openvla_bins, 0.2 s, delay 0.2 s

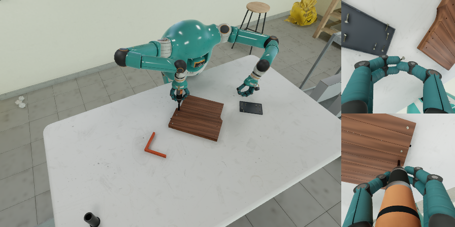R 54 -95 1271, 2 65 76, -100 -4 6, 25, tips 0 -22 145, 12 21 146, -12 20 146. L 465 -121 1368, -31 68 66, -93 -9 -35, 0, tips 0 5 128, 12 -4 130, -12 -4 129. Base. Camera 1065, -1 -64 -77

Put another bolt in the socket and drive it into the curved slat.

128 128 129 128 128 128 21 128 128 128 128 128 128 128 128 128 105 124 126 97 125 155 0 128 128 128 128 128 128 128 128 128 128 128 128
